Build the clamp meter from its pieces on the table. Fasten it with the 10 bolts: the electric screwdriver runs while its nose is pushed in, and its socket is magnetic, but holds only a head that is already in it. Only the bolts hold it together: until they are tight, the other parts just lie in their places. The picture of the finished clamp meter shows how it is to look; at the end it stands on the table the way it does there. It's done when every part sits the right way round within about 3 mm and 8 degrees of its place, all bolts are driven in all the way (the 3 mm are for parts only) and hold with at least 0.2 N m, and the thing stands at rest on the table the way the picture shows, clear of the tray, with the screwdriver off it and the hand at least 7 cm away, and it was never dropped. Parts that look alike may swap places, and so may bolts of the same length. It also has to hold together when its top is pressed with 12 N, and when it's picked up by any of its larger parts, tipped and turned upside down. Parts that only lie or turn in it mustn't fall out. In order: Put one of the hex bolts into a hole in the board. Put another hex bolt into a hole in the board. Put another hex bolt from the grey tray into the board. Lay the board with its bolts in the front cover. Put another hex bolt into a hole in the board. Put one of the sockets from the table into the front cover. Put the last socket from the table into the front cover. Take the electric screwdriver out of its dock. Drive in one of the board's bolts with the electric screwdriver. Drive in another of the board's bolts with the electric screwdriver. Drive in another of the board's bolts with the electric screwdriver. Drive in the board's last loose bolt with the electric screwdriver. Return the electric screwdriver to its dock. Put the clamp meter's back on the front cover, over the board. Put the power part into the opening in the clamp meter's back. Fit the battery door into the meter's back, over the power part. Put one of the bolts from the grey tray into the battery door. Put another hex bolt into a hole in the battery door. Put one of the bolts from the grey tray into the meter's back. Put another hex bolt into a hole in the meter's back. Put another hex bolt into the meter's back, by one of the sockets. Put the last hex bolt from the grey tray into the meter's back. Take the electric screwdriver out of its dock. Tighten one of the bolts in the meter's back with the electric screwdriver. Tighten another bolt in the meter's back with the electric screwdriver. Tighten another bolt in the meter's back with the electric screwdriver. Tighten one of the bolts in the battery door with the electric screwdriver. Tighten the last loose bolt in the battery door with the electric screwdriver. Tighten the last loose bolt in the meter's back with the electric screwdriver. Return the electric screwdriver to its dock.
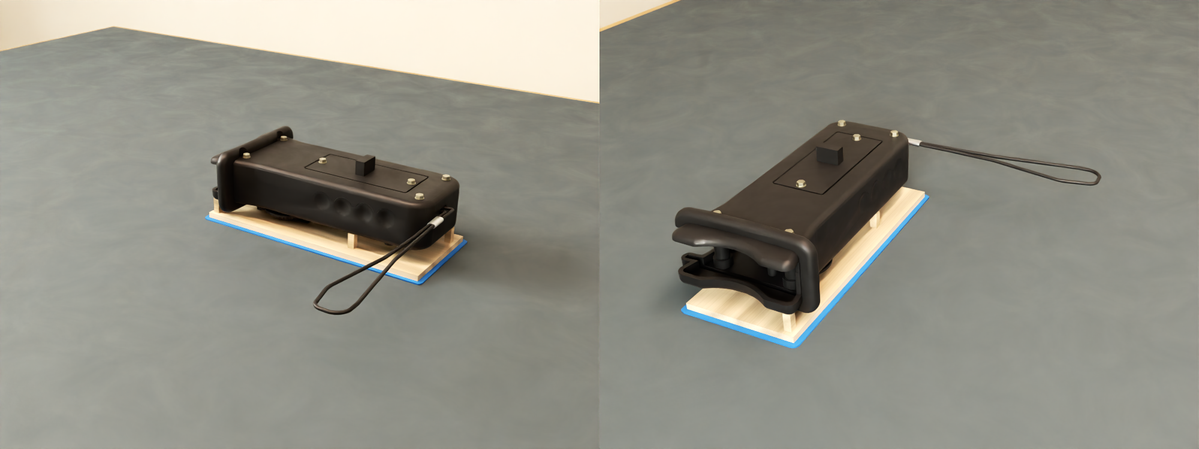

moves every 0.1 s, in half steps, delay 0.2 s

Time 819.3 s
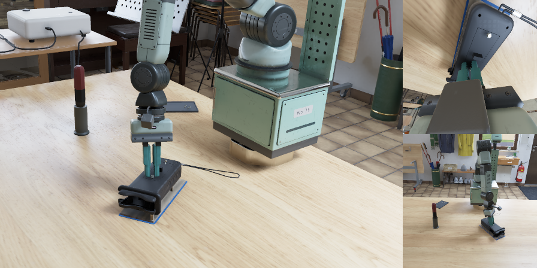C523 R481645516506596474598499520010e491511553

hold
hold
hold
hold
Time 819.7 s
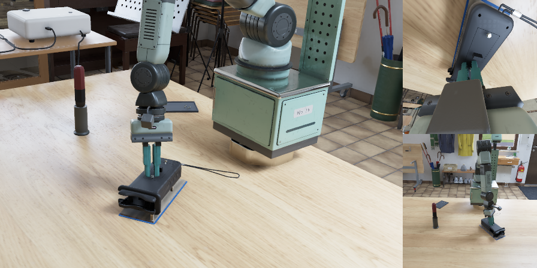C523 R481645516506596474598499520010e491511553

hold
hold
hold
hold
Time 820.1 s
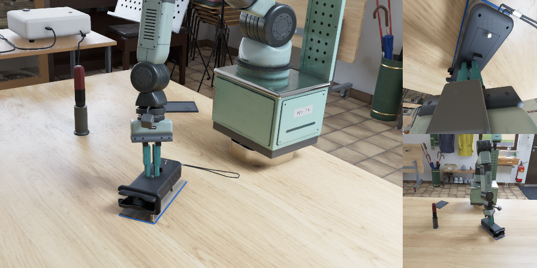C523 R481645516506596474598499520010e491511553

hold
hold
hold
hold
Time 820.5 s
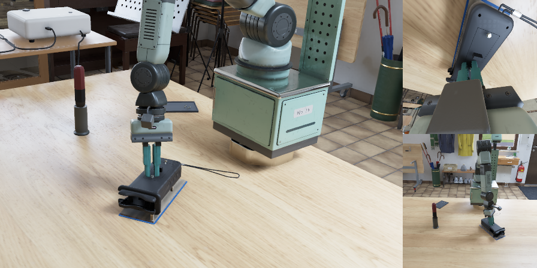C523 R481645516506596474598499520010e491511553

hold
R500500500
R502496499
R500492500
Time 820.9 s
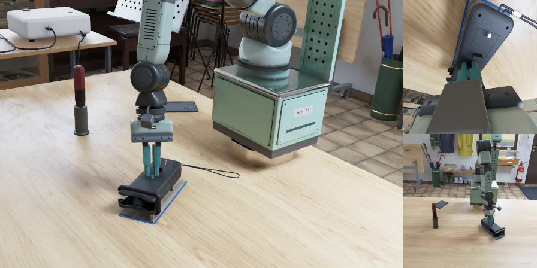C523 R481645516506596474598499520010e491511553

R501488502
R499484503
R495482507
R484480517503498501500
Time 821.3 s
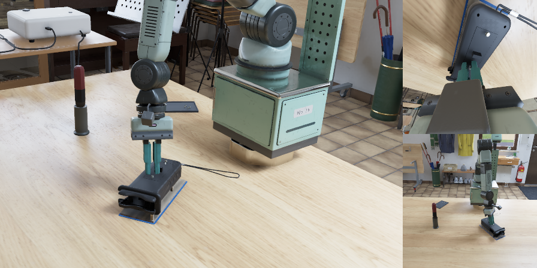C523 R481642516506596474598499520010e493509552

R475476530503494501500
R462474545504492500505
R450474566505490502500
R444474578505488502506
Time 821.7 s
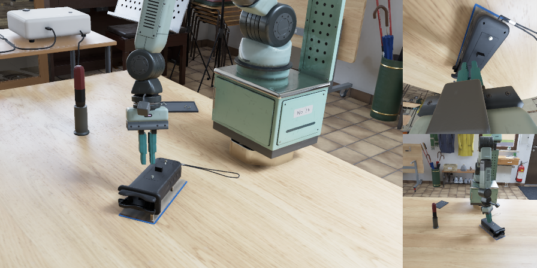C523 R476637522507597476597499523010e497505553

R442476588507488501500
R447478592508488503503
R454482593508486503500
R456484601508486503500
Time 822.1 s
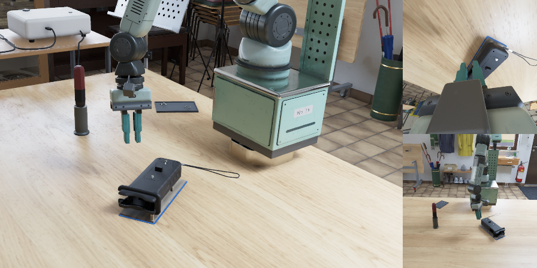C523 R464632540507598481595499532019e495501560

R460486601508486503500
R467490607508486503500
R473496611506486504500
R481500616506486504505
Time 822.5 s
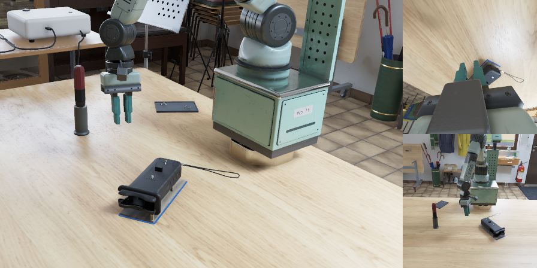C523 R456629563507599487591499542019e492500569

R488500617508486503500
R495500614509486505500
R500500611507486505497
R507498612507486505500
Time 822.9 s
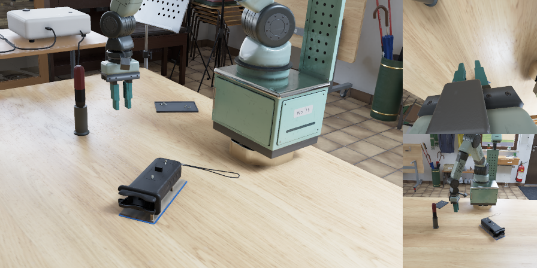C523 R453629591505600494585499552024e489499581

R517496609506486504500
R525496612506486504500
R529498615507486505500
R534500608507486505500
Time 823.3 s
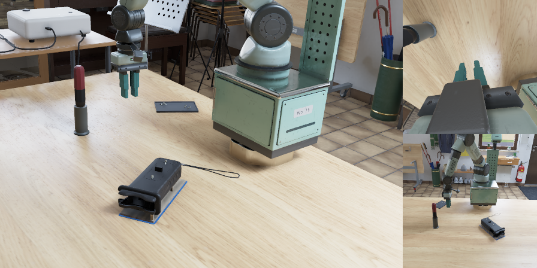C523 R457628612502600498580500560021e489497595

R541502607507486505500
R544508601507486505500
R550514598507486505500
R555520591507486505500
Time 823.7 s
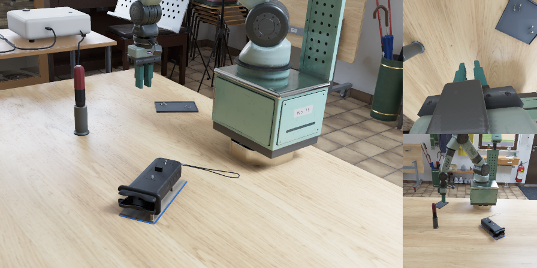C523 R465629635498600503573500569021e493496612

R561528586507486505500
R562538579504486505500
R559546571504486505500
R560552564505488506500
